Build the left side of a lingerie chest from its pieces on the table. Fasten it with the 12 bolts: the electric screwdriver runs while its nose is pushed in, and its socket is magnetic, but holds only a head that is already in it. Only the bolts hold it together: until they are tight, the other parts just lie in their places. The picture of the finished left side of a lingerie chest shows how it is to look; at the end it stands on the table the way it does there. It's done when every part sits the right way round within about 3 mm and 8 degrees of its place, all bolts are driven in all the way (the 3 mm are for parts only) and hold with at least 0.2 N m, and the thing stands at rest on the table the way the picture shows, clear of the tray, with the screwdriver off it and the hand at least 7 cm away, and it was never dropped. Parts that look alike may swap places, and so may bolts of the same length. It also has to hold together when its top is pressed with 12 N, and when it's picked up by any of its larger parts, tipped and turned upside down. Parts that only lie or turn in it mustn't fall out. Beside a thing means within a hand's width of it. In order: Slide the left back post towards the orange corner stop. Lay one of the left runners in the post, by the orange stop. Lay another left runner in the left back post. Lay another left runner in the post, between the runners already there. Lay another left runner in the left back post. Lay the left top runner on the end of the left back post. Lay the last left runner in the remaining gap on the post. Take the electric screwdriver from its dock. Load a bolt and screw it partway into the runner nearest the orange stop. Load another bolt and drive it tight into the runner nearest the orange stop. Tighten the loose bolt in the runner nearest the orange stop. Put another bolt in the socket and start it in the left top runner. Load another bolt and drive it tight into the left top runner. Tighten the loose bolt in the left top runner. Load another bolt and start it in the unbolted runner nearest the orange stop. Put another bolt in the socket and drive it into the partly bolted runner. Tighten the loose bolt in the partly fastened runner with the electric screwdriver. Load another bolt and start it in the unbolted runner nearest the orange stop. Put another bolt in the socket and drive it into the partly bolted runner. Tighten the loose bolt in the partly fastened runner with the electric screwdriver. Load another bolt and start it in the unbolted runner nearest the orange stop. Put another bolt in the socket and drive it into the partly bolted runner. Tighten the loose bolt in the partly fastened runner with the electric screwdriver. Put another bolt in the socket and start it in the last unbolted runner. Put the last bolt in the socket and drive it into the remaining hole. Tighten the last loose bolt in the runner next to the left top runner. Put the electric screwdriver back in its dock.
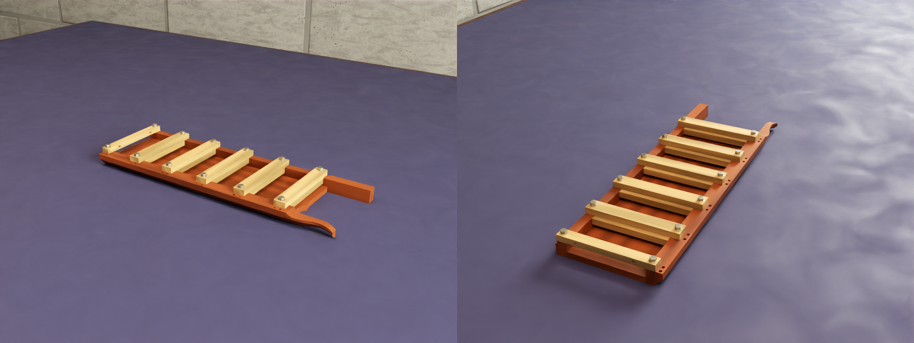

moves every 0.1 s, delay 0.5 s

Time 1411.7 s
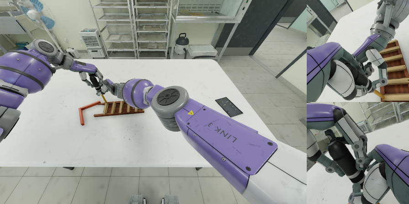C550 R419604360413548491490499599013t518527606i518566606m507545563r490543556e513555291 L421593360505600499413504451022t515476624i524438625m507439626r490457556e400554279 E500550

Rm500500506r500497506
Rm500500506r500498507
Rm500500506r500500505
R504501500t499497500i499503500m500499505r500500504
R508501500
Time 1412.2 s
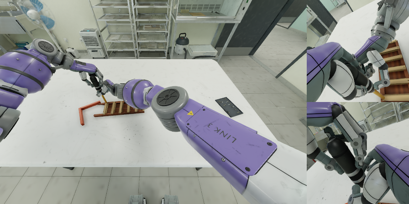C550 R420607359413548491490500600018t518524607i517570607m506545563r490543556e514558290 L423595359505600499413504451022t514475624i524438625m507438626r490457556e401556279 E500550

R514500502
R520499502m500500501
R526499503 L500500500
R529499503 L501502500500500501500t503478494
R530499503 L507502497502500505500
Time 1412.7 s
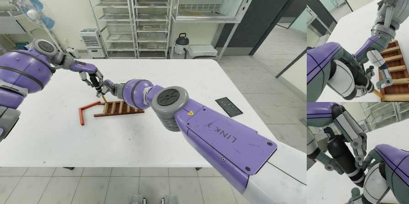C550 R420605359413548491490500599027t516518607i516576607m506544573r490540565e516556292 L422592360505600499413504451022t515475624i524438625m506438626r490457556e400554279 E500550

R531500502 L515503493504500511500
R532500502 L520504490506500514500
R530501502 L521504489506500514500
R521501502 L521506489506500514500
L520507490506500514500
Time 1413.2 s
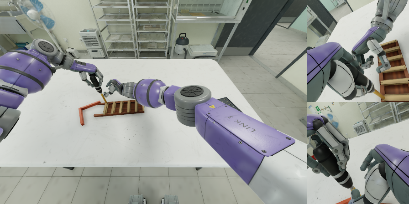C550 R432605361413548491490500600029t516517607i516577607m506544574r490540566e533559297 L422592360504600500413503451022t515475624i524438625m506439626r490457556e400554279 E500550

R501500500 L519507491506501514500
L519508492506501514500
R500500500 L514505495505500510500
L506500498
L500496500
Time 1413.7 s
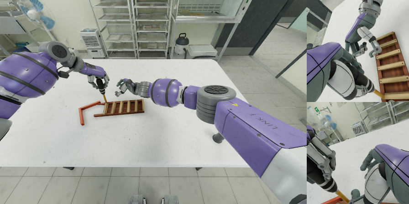C550 R445605362413548491490500600029t516517607i516577607m506544574r490540566e546559299 L431594356480597510414487450022t516476624i524438625m506439625r490457556e396557273 E500550

L500493501i497511496
L500491500
L500489500
L496491496498500497500
L492493492497500493500
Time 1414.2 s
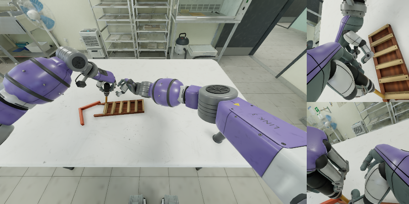C550 R445605362413548491490500599029t516517607i516577607m506544574r490540566e546559299 L437595353464592517417477449022t516475625i524438625m506439625r490457556e396557273 E500550

L487495487495500489500t501478494
L484494483494500487500
L482494481493500486500
L482493481493500486500
L484493484494500487500
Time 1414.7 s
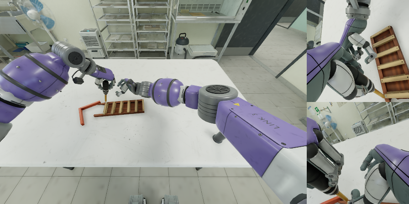C550 R445605362413548491490500599029t516517607i516577607m506544574r490540566e546559299 L436591353467593516416479450022t516476625i523438625m506439625r490457556e394556272 E500550

L485493486495500488500m499510496
L488496488496500490500
L490497490496500492500
L494498494
Lt501478494
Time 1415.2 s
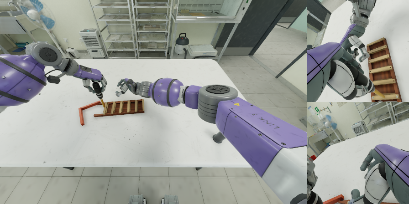C550 R445605362413548491490500599029t516517607i516577607m506544574r490540566e546559299 L430589344487599507413492451022t516476625i523438625m506439625r490457556e389554265 E500550

L500499500
hold
hold
hold
hold
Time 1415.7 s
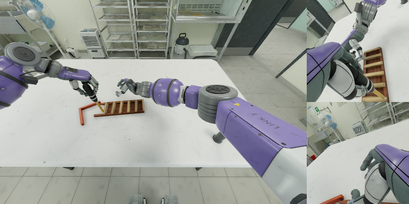C550 R445605362413548491490500599029t516517607i516577607m506544574r490540566e546559299 L425587338503600500413503451022t516476625i523438625m505439625r490457556e385553259 E500550

Lt501478494
hold
hold
Li499510497
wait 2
Li498510496
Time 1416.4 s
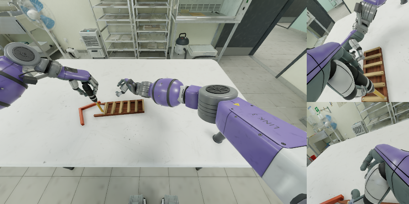C550 R445605362413548491490500599029t516517607i516577607m506544574r490540566e546559299 L425587338503600500413503451022t515476625i523438625m505439626r490457556e385553259 E500550

hold
hold
hold
hold
hold
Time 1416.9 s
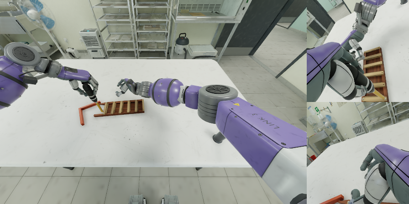C550 R445605362413548491490500599029t516517607i516577607m506544574r490540566e546559299 L425587338503600500413503451022t515475624i524438625m505439626r490457556e385553259 E500550

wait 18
Lm500511495
hold
hold
hold
hold
hold
hold
hold
hold
hold
hold
hold
hold
hold
hold
hold
hold
Li499510497
hold
hold
hold
hold
hold
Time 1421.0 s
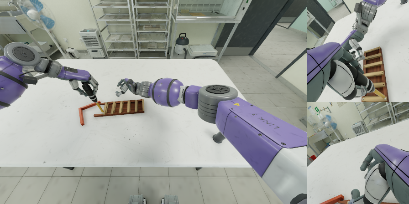C550 R445605362413548491490500599029t516517607i516577607m506544574r490540566e546559299 L425587338503600500413503451022t515475625i523438625m505439626r490457556e385553259 E500550

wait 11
R501499496500499500500 L497499497501501498500
R504498488500498500500 L490499493503502495500
R507496480500496500500 L483499489506502491500e488494478
R510496474500494500500 L479499487508503488500
R511496473500493500500 L478499487509503487500
R510496477500493499500 L481501489509503487500
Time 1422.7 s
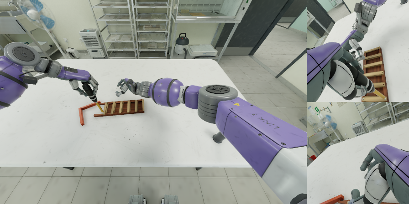C550 R445605362413548491490500599029t516517607i516577607m506544574r490540566e546559299 L425587338503600500413503452022t515475625i524438625m506439626r490457556e385553258 E500550

R508497481500494499500 L484504491508503489500t502478493
R506497484500495500500 L488507494507503491500
R504498488 L493509496505502493500
L498512497
L500510498t502478494
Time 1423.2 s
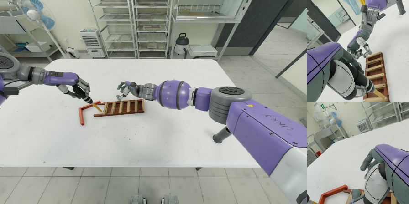C550 R449603352414548485483500598029t516517607i516577607m506544574r490540566e556560298 L417587334519598511413522457022t515475625i524438625m506439626r490457556e380551248 E500550

L500505500
hold
hold
hold
hold
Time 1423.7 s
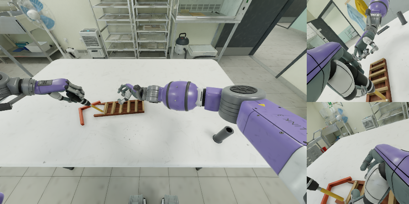C550 R452602344415549479476500597029t516517607i516577607m506544574r490540566e562558298 L413591331534592520416539464022t515475624i524438625m506439626r490457556e380554243 E500550

hold
hold
Lt503478494
hold
hold
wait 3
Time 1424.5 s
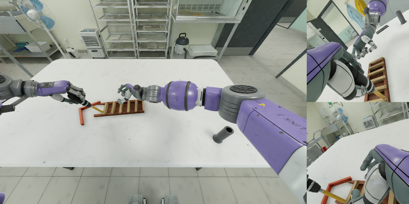C550 R452604343415549480477500597029t516517607i516577607m506544574r490540566e563560296 L413594330534592520415539464022t515475624i524438625m506439626r490457556e380556242 E500550

L500499500500500499500
hold
hold
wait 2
Lt501478494
Li498511496
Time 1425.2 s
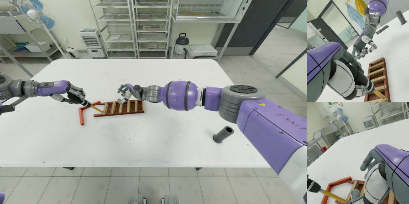C550 R452602344415549479476500597029t516517607i516577607m506544574r490540566e562558298 L413592331535592520416540464022t516475624i524438625m506439626r490457556e380554243 E500550

hold
hold
hold
hold
hold
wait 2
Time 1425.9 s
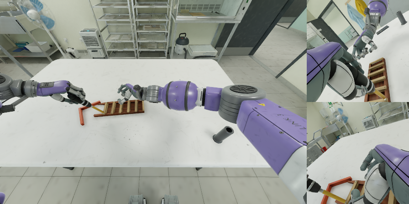C550 R452604343415549480477500597029t516517607i516577607m506544574r490540566e563561296 L413594330535592520416540464022t515476624i524438625m506439626r490457556e380557242 E500550

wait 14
L499500499
L497501498t502477493
L496501498
hold
hold
hold
hold
hold
hold
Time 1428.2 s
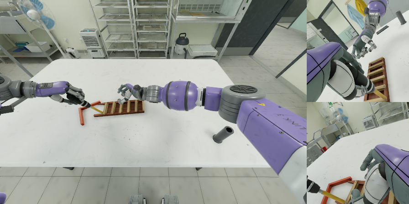C550 R452602344415549479476500597029t516517607i516577607m506544574r490540566e562558298 L412592330535592520416540464022t515475624i524438625m506439626r490457556e380554243 E500550

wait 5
Li497511496
hold
hold
hold
Li499510496
hold
hold
Li498511497
hold
Lt502478494
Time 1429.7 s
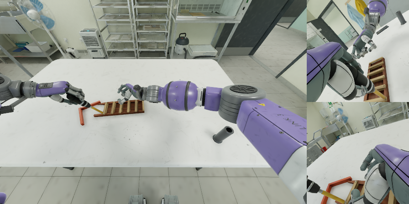C550 R452604343415549480477500597029t516517607i516577607m506544574r490540566e563561296 L412595330535592520416540464022t515475624i523438625m506439626r490457556e380557242 E500550

hold
hold
hold
hold
hold
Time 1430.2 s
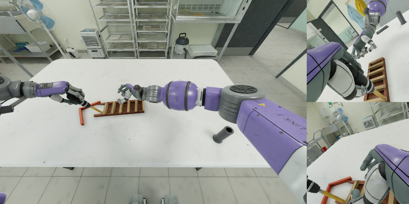C550 R452604343415549480477500597029t516517607i516577607m506544574r490540566e563561296 L412595330535592520416540464022t515475624i523438625m506439626r490457556e380557242 E500550

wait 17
L501499500
hold
L501500499
L501501499
L501501499
L500501500
L500502500
L501502501t501478494
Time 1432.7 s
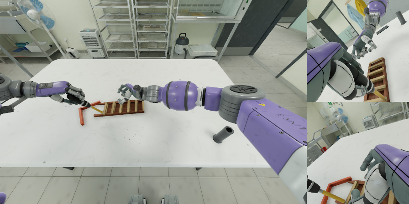C550 R452604343415549480477500597029t516517607i516577607m506544574r490540566e563561296 L412595330535592520416540464022t515476624i523438625m506439626r490457556e380557242 E500550

hold
L501499501
hold
L501500500
hold
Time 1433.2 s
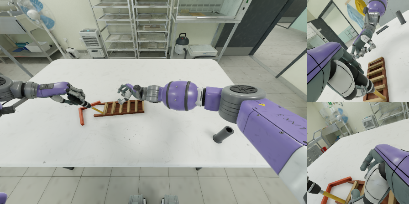C550 R452602344415549479476500597029t516517607i516577607m506544574r490540566e562558298 L412594330535592520416540464022t515476624i523438625m506439626r490457556e380555243 E500550

hold
hold
hold
hold
hold
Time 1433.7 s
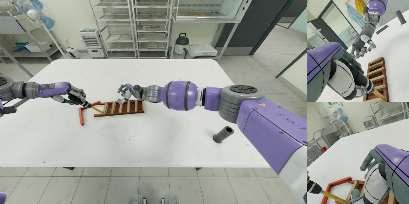C550 R452602344415549479476500597029t516517607i516577607m506544574r490540566e562558298 L413593330535592520416540464022t514476624i523438625m506439626r490457556e380555243 E500550

hold
Lt502478494
hold
hold
hold
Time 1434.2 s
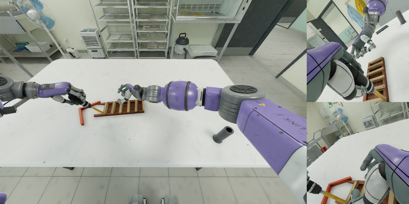C550 R452602344415549479476500597029t516517607i516577607m506544574r490540566e562558298 L413594330535592520416540464022t514476624i523438625m506439626r490457556e380555243 E500550

hold
hold
hold
hold
hold
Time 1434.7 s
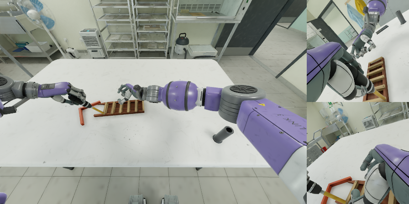C550 R452602344415549479476500597029t516517607i516577607m506544574r490540566e562558298 L413594330535592520416540464022t514476624i523438625m506439626r490457556e380555243 E500550

hold
hold
hold
hold
hold
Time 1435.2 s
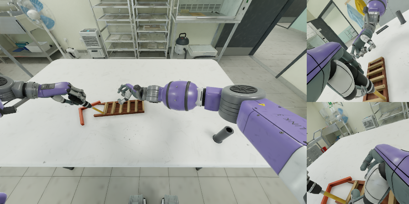C550 R452602344415549479476500597029t516517607i516577607m506544574r490540566e562558298 L413594330535592520416540464022t514476624i523438625m506439626r490457556e380555243 E500550

hold
hold
hold
hold
hold
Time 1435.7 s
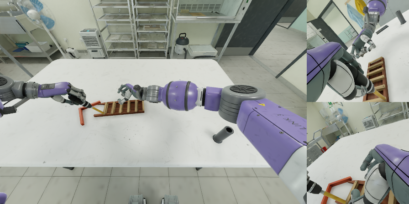C550 R452602344415549479476500597029t516517607i516577607m506544574r490540566e562558298 L413594330535592520416540464022t514476624i523438625m506439626r490457556e380555243 E500550

hold
hold
Lt503478494
hold
hold
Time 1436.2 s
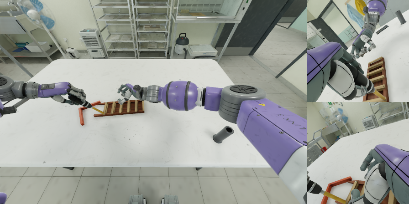C550 R452602344415549479476500597029t516517607i516577607m506544574r490540566e562558298 L413594330535592520416540464022t515476624i523438625m506439626r490457556e380555243 E500550

L505499503498500503500
L514497509494501509500
L521495513492501514500t501477494
L523496514491500515500
L523497514491500515500
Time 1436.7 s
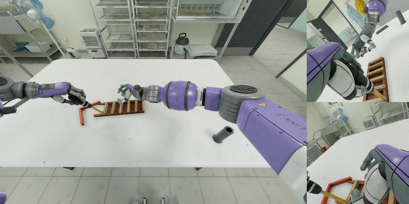C550 R452602344415549479476500597029t516517607i516577607m506544574r490540566e562558298 L413594330535592520416540464022t515476624i523438625m506439626r490457556e380555243 E500550

L522499514490500515500
L516499511493500511500
L509499506497500506500
hold
hold
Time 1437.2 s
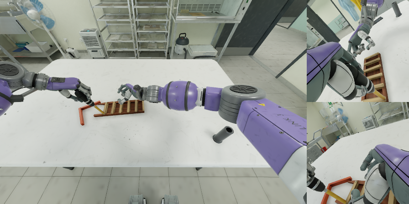C550 R452602344415549479476500597029t516517607i516577607m506544574r490540566e562558298 L420592335516598508410518461022t515476625i523438625m506439625r490457556e383554254 E500550

hold
hold
hold
hold
hold
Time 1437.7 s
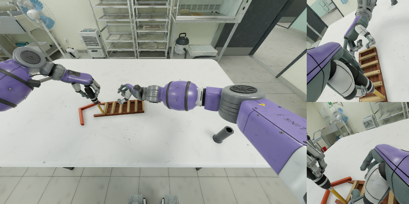C550 R452604343415549480477500597029t516517607i516577607m506544574r490540566e562560296 L425594337503600500408503460022t515476625i523438625m506439625r490457556e387557260 E500550

hold
hold
L500500500
hold
hold
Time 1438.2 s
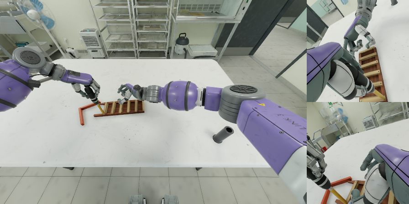C550 R452602344415549479476500597029t516517607i516577607m506544574r490540566e562558298 L425591338503600500408503460022t515476625i523438625m506439625r490457556e386555260 E500550

hold
hold
hold
hold
hold
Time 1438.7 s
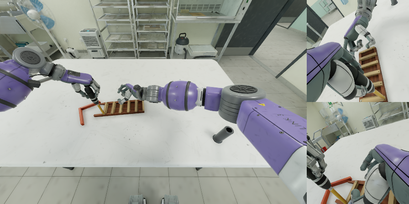C550 R452602344415549479476500597029t516517607i516577607m506544574r490540566e562558298 L425592338503600500408503460022t515476625i523438625m506439625r490457556e386555260 E500550

hold
hold
hold
hold
hold
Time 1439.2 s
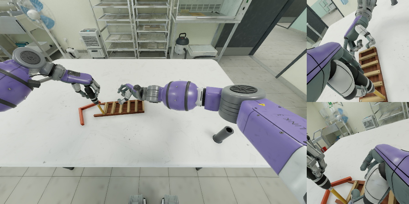C550 R452602344415549479476500597029t516517607i516577607m506544574r490540566e562558298 L425592338503600500408503460022t515476625i523438625m506439625r490457556e386555260 E500550

hold
Lm500510496
hold
hold
Li498511496
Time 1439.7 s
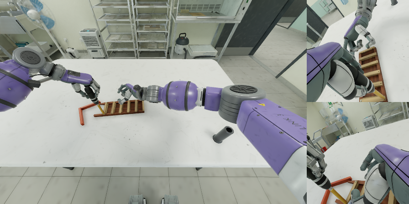C550 R452602344415549479476500597029t516517607i516577607m506544574r490540566e562558298 L425592338503600500408503460022t515476625i523438625m506439625r490457556e386555260 E500550

hold
Lt502478494
hold
hold
hold
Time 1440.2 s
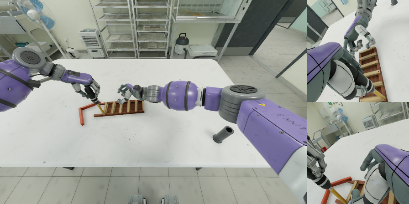C550 R452602344415549479476500597029t516517607i516577607m506544574r490540566e562558298 L425592338503600500408503460022t515475625i523438625m506439626r490457556e386555260 E500550

hold
hold
hold
hold
hold
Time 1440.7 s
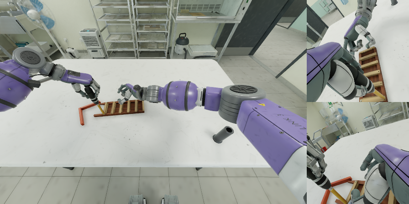C550 R452602344415549479476500597029t516517607i516577607m506544574r490540566e562558298 L425592338503600500408503460022t515476625i523438625m506439626r490457556e386555260 E500550

hold
R499500500
R490500498
R480501495 L499500501
R470502493
